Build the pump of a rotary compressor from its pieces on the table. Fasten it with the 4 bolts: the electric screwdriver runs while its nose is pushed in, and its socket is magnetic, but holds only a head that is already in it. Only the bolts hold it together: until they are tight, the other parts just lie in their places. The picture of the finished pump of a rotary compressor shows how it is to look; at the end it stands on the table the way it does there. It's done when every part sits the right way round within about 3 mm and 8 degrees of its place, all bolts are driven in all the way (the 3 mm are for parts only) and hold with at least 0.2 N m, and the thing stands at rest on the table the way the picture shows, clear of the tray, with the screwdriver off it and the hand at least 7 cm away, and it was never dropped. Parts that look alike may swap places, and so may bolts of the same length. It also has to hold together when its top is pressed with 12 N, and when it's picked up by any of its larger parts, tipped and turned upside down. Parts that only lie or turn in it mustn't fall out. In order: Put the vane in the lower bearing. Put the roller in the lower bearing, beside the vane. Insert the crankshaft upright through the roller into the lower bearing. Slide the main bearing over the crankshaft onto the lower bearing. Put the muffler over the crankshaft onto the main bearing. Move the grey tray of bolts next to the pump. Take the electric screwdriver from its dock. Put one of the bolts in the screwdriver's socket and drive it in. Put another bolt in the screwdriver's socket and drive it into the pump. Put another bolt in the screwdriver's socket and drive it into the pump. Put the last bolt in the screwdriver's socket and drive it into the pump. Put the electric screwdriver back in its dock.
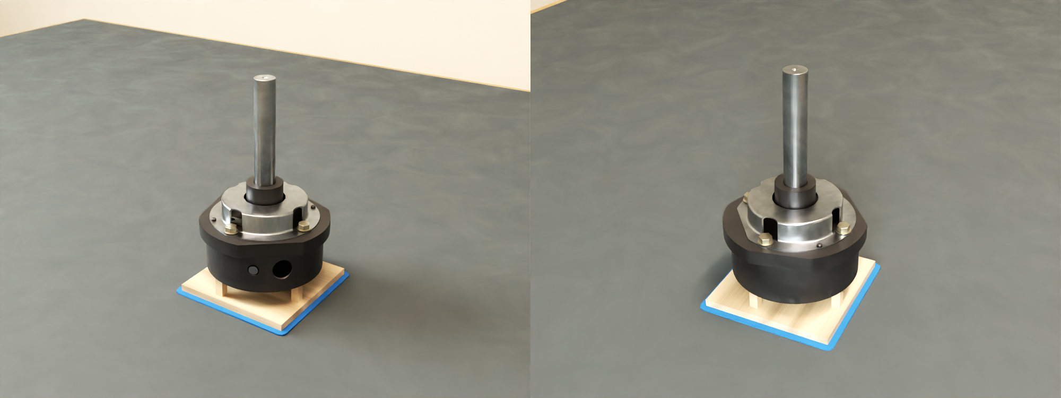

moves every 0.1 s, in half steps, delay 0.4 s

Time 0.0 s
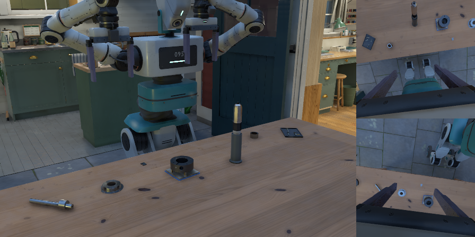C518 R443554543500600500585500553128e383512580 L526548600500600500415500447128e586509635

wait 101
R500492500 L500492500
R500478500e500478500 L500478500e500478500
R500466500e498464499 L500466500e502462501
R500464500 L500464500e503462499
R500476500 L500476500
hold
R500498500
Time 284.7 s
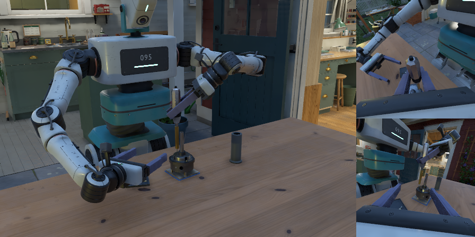C518 R478606495544506590590499456101e403576489 L492583524423564498497499600030e579551591

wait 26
L500496500
L499498497
hold
L500502500
L500504500
L500506500
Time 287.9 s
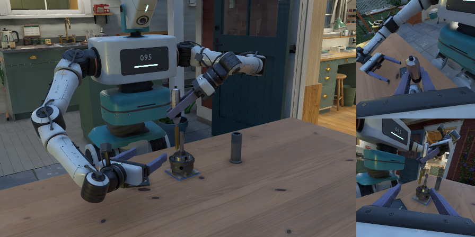C518 R478605495544506590590499456101e403576489 L492582524423564498496499600030e579551591

L500506500
L499506502
L499506502
L499506502
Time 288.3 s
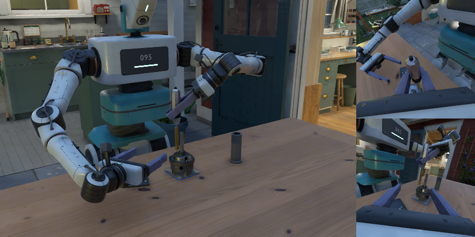C518 R478605495544506590590499456101e403576489 L492583524423564498497499600030e579551591

L500508500
L500506500
hold
hold
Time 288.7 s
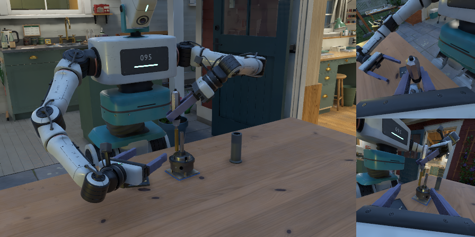C518 R478606495544506590590499456101e403576489 L492585524423564498496500600030e579552591

hold
hold
L500500500
L500506500
L500512500
L500516500
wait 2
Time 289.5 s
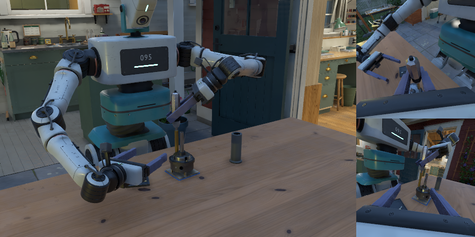C518 R478605495544506590590499456101e403576489 L492586524423564498496499600030e579552591

R500500500 L500510500
L499514502
hold
hold
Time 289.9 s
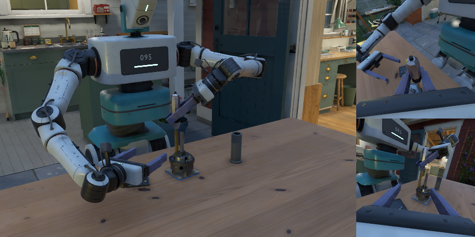C518 R478605495544506590590499456101e403576489 L492587524423564498496499600030e579553591

L500514500
hold
hold
hold
